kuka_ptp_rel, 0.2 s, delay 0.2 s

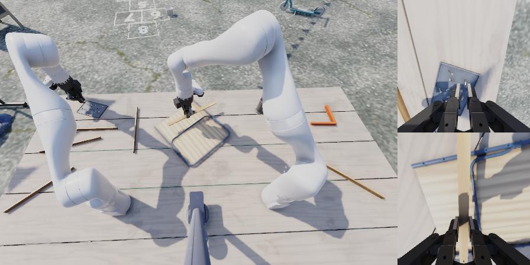R joints 41 45 -1 81 1 54 76, 471 35 88, 0 0 -100, -88 -48 1, 17. L joints -20 60 26 57 -28 70 -45, 618 631 62, 0 -7 -100, 100 -1 0, 11. Camera -92 -3 811, 52 -2 -85, -4 -100 0

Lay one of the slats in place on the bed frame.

R: PTP_REL {A1 1.13, A2 3.70, A3 -0.88, A4 -5.72, A5 0.93, A6 2.21, A7 1.73}
R: GRIP(9.1)
